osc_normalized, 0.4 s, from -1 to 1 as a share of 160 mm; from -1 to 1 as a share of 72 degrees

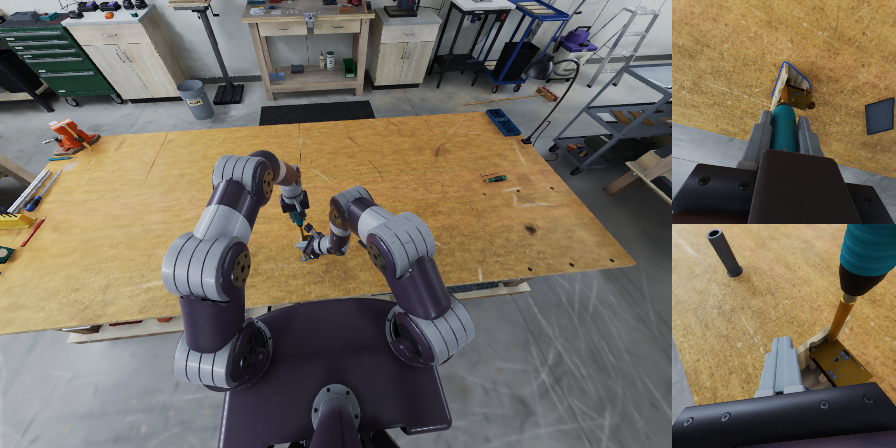R 448 97 129, 37 68 -63, 88 -47 0, 0. L 514 87 242, 0 0 -100, 13 -99 0, 30. Base. Camera 11 -7 956, 54 -6 -84, -10 -99 0

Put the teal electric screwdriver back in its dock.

[-0.001, -0.001, 0.043, 0.000, 0.000, 0.000, 1.00, -0.004, -0.026, 0.183, 0.000, 0.000, 0.000, 1.00, 0.000, 0.000, 0.000]
